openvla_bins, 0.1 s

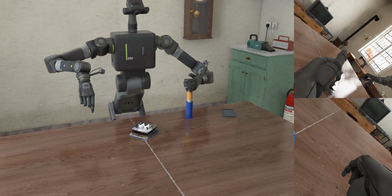R -289 53 1436, 3 94 33, 33 30 -89, 30, tips 16 16 124, 15 78 125, 6 44 74, -10 40 66, -22 39 59. L 198 -101 1625, -100 5 -7, -8 -32 94, 0, tips 61 -97 79, 23 -58 87, 5 -53 86, -12 -54 87, -31 -64 87. Base. Camera 671, -2 -94 -33

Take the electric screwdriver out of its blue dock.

128 128 128 128 128 128 81 128 128 128 128 128 128 128 128 128 128 128 128 128 128 128 128 128 128 128 128 128 0 126 127 128 128 129 127 128 128 128 128 129 127 128 129 127 128 128 128
